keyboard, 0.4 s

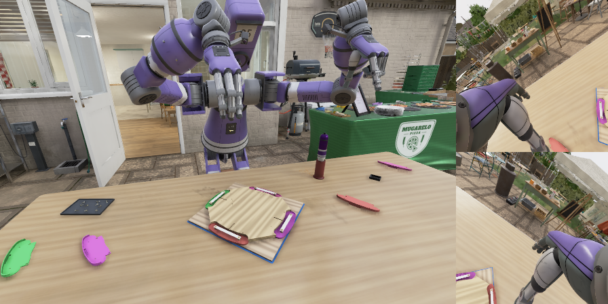R 2 78 478, 0 100 0, 21 0 -98, 96, tips 15 -12 123, 21 106 124, 4 106 125, -13 107 122. L 385 47 631, -1 100 0, -21 0 98, 72, tips 15 12 123, 16 -105 124, 6 -43 77, -10 -40 70. Base. Camera 464, -1 36 93, 100 3 0

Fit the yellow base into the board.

L> d2 f1 w1 q1 x2 thumb 0 -3 1 index 0 4 1 ring 0 0 -2
